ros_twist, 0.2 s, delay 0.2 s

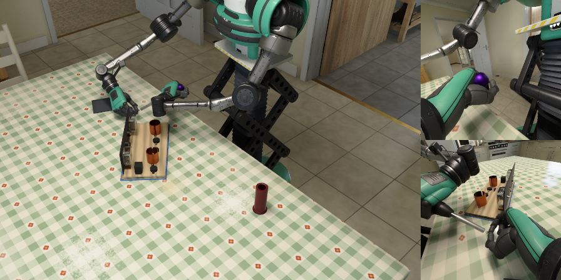R 434 -161 24, -58 34 -74, 50 86 0, 0, tips 18 39 106, 20 51 108, 7 44 67, -10 42 59, -22 41 54. L 248 -88 80, -69 -17 -71, 31 81 -50, 0, tips 35 -64 103, 20 -37 69, 6 -36 69, -9 -31 64, -22 -30 62. Base. Camera 989 1219 1069, -43 -64 -63, -83 56 -1

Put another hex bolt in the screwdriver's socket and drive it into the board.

right_twist: {linear: {x: 0.000, y: 0.000, z: 0.000}, angular: {x: 0.00, y: 0.00, z: 0.00}}
right_gripper: {position: 0.000}
right_thumb: {thumb_x: 0.000, thumb_y: 0.000, thumb_z: 0.000}
right_index: {index_x: 0.000, index_y: 0.000, index_z: 0.000}
right_middle: {middle_x: 0.000, middle_y: 0.005, middle_z: -0.003}
right_ring: {ring_x: 0.000, ring_y: 0.000, ring_z: 0.000}
right_little: {little_x: 0.000, little_y: 0.000, little_z: 0.000}
left_twist: {linear: {x: 0.000, y: 0.000, z: 0.000}, angular: {x: 0.00, y: 0.00, z: 0.00}}
left_gripper: {position: 0.000}
left_thumb: {thumb_x: 0.000, thumb_y: 0.000, thumb_z: 0.000}
left_index: {index_x: 0.000, index_y: 0.000, index_z: 0.000}
left_middle: {middle_x: 0.000, middle_y: 0.000, middle_z: 0.000}
left_ring: {ring_x: 0.000, ring_y: 0.000, ring_z: 0.000}
left_little: {little_x: 0.000, little_y: 0.000, little_z: 0.000}
cmd_vel: {linear: {x: 0.000, y: 0.000}, angular: {z: 0.00}}
